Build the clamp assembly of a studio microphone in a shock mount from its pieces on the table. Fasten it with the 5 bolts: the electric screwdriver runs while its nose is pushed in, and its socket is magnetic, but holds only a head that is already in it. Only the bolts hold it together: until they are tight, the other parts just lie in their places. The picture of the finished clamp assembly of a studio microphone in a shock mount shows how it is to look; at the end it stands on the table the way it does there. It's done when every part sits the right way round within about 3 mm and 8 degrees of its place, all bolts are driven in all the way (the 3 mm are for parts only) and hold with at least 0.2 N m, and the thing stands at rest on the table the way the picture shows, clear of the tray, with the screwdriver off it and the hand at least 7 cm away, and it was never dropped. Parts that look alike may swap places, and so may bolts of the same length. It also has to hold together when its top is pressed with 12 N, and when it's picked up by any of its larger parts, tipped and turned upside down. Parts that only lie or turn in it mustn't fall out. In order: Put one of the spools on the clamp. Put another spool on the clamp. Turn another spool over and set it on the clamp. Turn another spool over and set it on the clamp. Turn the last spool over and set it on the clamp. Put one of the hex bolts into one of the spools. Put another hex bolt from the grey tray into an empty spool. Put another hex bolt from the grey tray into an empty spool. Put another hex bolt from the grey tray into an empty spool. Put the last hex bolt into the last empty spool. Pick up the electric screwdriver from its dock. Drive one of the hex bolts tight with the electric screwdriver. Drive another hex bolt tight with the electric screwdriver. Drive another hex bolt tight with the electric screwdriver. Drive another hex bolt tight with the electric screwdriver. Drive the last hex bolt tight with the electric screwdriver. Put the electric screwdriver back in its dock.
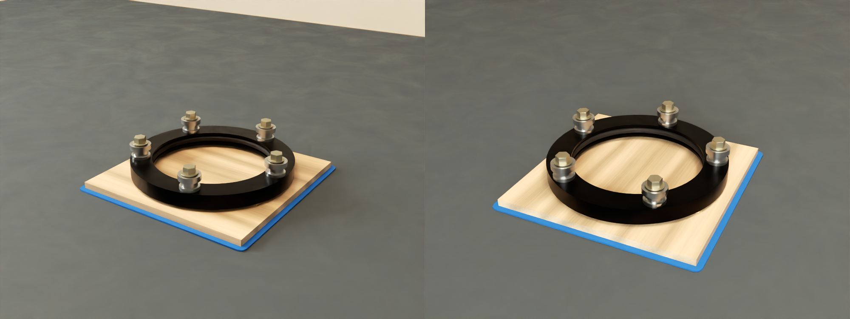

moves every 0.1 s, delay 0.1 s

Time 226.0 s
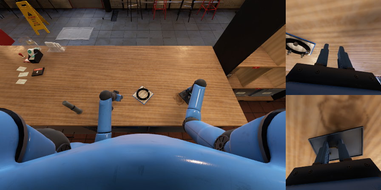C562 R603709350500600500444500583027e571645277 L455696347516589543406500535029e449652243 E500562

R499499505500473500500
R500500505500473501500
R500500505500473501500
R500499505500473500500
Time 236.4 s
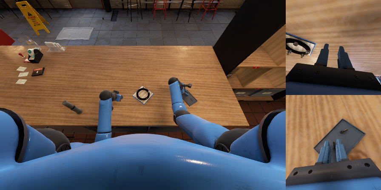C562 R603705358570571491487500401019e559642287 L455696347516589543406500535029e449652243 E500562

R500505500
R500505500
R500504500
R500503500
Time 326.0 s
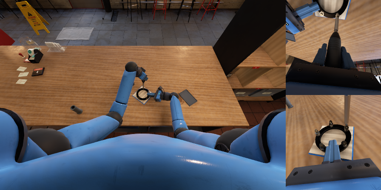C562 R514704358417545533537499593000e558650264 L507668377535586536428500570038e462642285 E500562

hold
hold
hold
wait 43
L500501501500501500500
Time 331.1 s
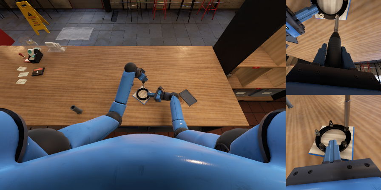C562 R514704358417545533537499593000e558650264 L507670377538586534433500574038e462642285 E500562

hold
L501499500
hold
hold
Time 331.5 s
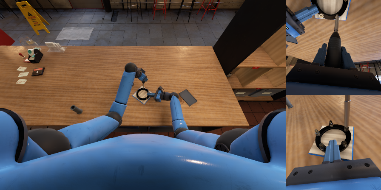C562 R514704358417545533537499593000e558650264 L507670377538586534432500574038e462642285 E500562

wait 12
L499499500
hold
hold
L500501501
hold
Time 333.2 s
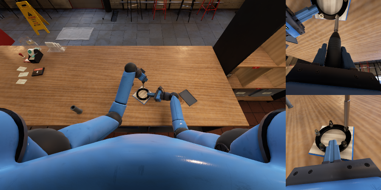C562 R514704358417545533537499593000e558650264 L507670377538586534432500574038e462642284 E500562

hold
L500500500
hold
hold
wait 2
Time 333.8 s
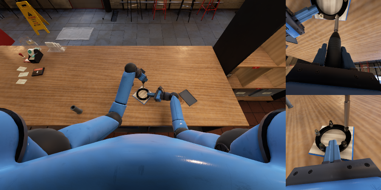C562 R514704358417545533537499593000e558650264 L507671377538586535432500574038e462643284 E500562

L500501500
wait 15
L500503500
L500504500
L500504501
L500505501
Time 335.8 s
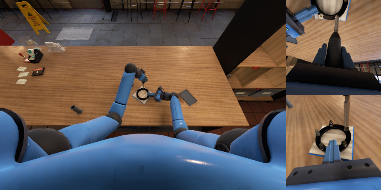C562 R514704358417545533537499593000e558650264 L507671377538586535432500573038e462643284 E500562

L500505501
L500505500
L500505500
hold
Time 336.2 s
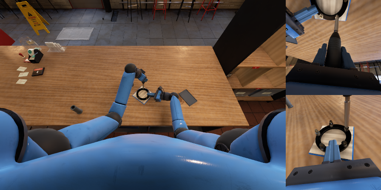C562 R514704358417545533537499593000e558650264 L507671377538586535432500573038e461643284 E500562

L500505501
hold
hold
L500505500
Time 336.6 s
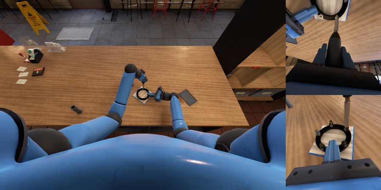C562 R514704358417545533537499593000e558650264 L507672377538586535432500573038e461643284 E500562

hold
hold
L500505501
hold
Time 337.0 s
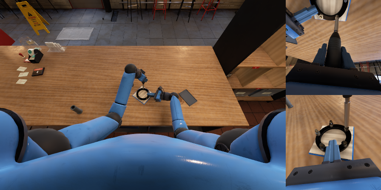C562 R514704358417545533537499593000e558650264 L507672377538586535432500573038e461643284 E500562

R500506499 L500505500
L500505500
hold
L500505501
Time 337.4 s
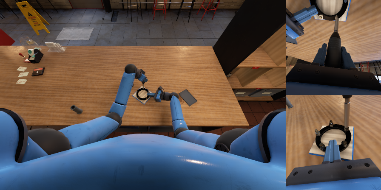C562 R514704358417544533537499593000e558650264 L507672377538586535432500573038e461643284 E500562

hold
L500505500
hold
L500506500
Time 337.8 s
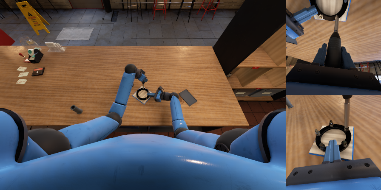C562 R514704358417544533537499593000e558650264 L507672377538586535432500573038e461643284 E500562

hold
hold
hold
hold
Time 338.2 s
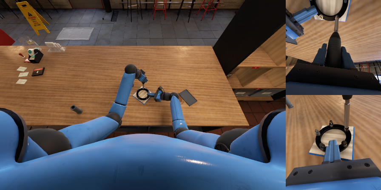C562 R514704358417544533537499593000e558650264 L507673377538586535432500573038e461643284 E500562

L500505501
L500506501
hold
L500505500
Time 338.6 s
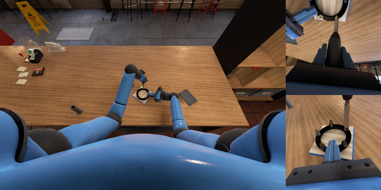C562 R514704358417544533537499593000e558650264 L507673377538586535432500573038e461643284 E500562

hold
hold
hold
hold
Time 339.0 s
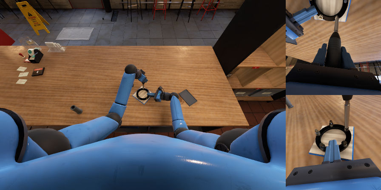C562 R514704358417544533537499593000e558650264 L507673377537586535432500573038e461643284 E500562

hold
hold
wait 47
L500503500499499500500
L500500500499498500500
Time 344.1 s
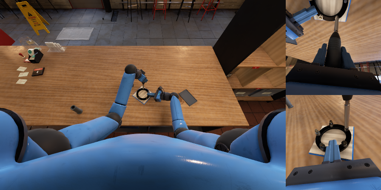C562 R514704358417544533537499593000e558650264 L507673377538586535432500573038e461643284 E500562

L500497500
L500493500
L498487499
L493481496499501500500
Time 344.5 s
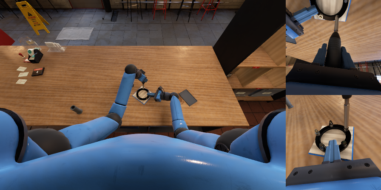C562 R514704358417544533537499593000e558650264 L507671376537586535431500572038e461643283 E500562

R499505498 L485484492500503500500
L478492487500504500500
L476499486499504500500
L479503488499503500500
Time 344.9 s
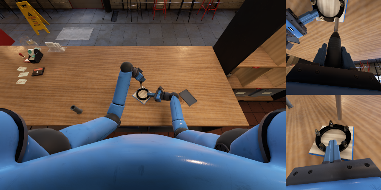C562 R514704358417544533537499593000e558650264 L499666372538586533434500575038e458645281 E500562

L486505491500502500500
L493506496
L498505499
L500502500
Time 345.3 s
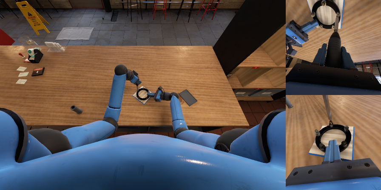C562 R514704358417545533537499593000e558650264 L494668369539586532436501577038e456646278 E500562

hold
hold
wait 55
L499502501
L499506501
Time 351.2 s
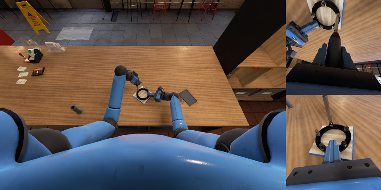C562 R514704358417545533537499593000e558650264 L494668369539586532436501577038e456646277 E500562

L499506500
L499502500
hold
L500499500
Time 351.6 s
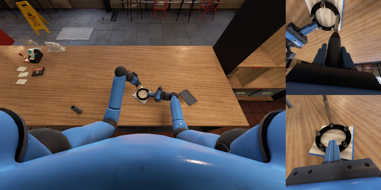C562 R514704358417545533537499593000e558650264 L494670369539586532436501577038e456646277 E500562

hold
hold
hold
hold
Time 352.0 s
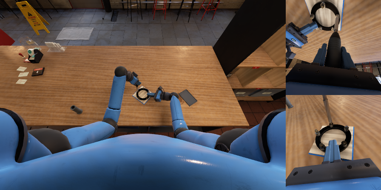C562 R514704358417545533537499593000e558650264 L494670368539586532436501577038e456647277 E500562

hold
hold
hold
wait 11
L499501500
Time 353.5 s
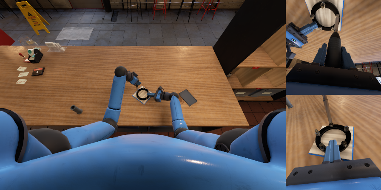C562 R514704358417545533537499593000e558650264 L494670368539586532436501577038e456647277 E500562

hold
L500501501
hold
L499500500
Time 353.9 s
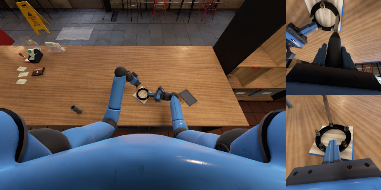C562 R514704358417545533537499593000e558650264 L494671369539586532436501577038e456647277 E500562

L500500499
hold
hold
R500504499 L500501501
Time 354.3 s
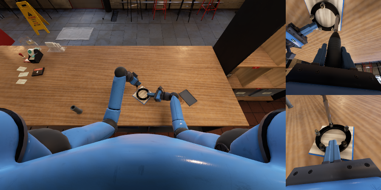C562 R514704358417545533537499593000e558650264 L494671368539586532436500577038e455647276 E500562

hold
hold
hold
R500505499
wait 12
L500502500
L500503500
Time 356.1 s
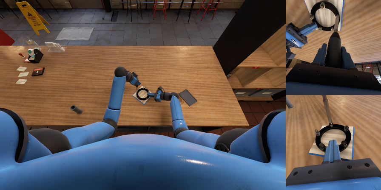C562 R514704358417545533537499593000e558650264 L494671368539586532436500577038e455647276 E500562

L500504500
L500505500
L500505501
L500505501
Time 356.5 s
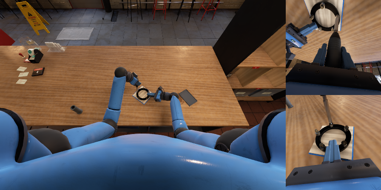C562 R514704358417545533537499593000e558650264 L494671368539586533436500577038e455647276 E500562

hold
L500505500
hold
hold
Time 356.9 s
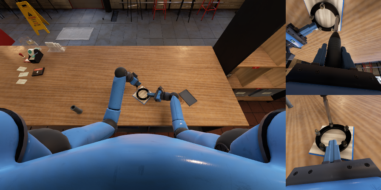C562 R514704358417545533537499593000e558650264 L494672369539586533436500577038e455647276 E500562

hold
L500505501
hold
hold
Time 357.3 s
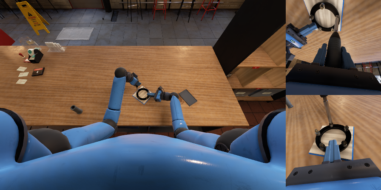C562 R514704358417545533537499593000e558650264 L494672369539586533436500577038e455647276 E500562

hold
L500505500
hold
hold
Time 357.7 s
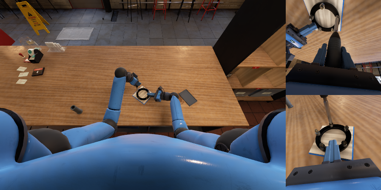C562 R514704358417545533537499593000e558650264 L494672369539586533436500577038e455647276 E500562

hold
L500505500
hold
hold
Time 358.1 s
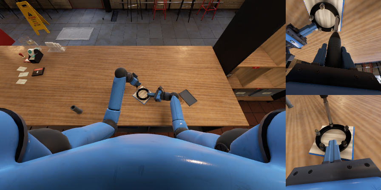C562 R514704358417545533537499593000e558650264 L494672368539586533436500577038e455647276 E500562

hold
L500505501
hold
hold
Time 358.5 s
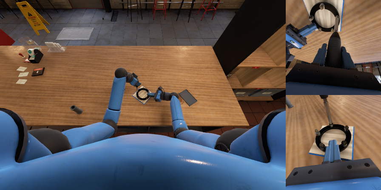C562 R514704358417545533537499593000e558650264 L494673369539586533436500577038e455647276 E500562

hold
L500505500
hold
hold
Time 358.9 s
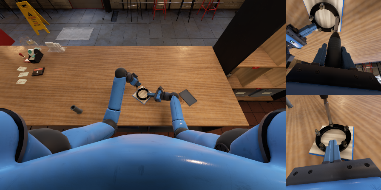C562 R514704358417545533537499593000e558650264 L494673369539586533436500577038e455647275 E500562

hold
hold
hold
R499505499 L500505500
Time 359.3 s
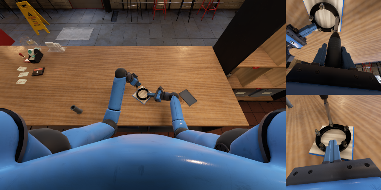C562 R514704358417545533537499593000e558650264 L493673369539586533435500576038e455647275 E500562

hold
hold
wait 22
L500503500
L500500500499499501500
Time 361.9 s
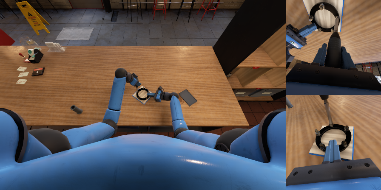C562 R514704358417545533537499593000e558650264 L493673369539586533436500577038e455647276 E500562

L500496501499498501500
L500493501
L501487497499501500500
L502481491499502500500
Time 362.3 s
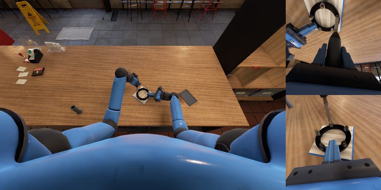C562 R514704358417545533537499593000e558650263 L494670367539586533435500576038e456647275 E500562

L504484482500503500500
L507492473500505500500
L508499472500506500500
L507503476500504500500
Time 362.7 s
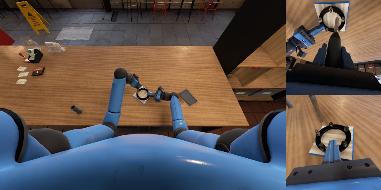C562 R514704358417545533537499593000e558650264 L496666357540586530440500580038e455649270 E500562

L505505484500503500500
L502506492
L500505498
hold
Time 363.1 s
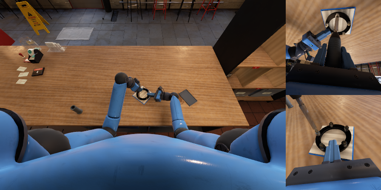C562 R514704358417545533537499593000e558650264 L497668353541586529442500582038e455650266 E500562

hold
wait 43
L500501501500499500500
L500505501500496500500
L500506501500495500500
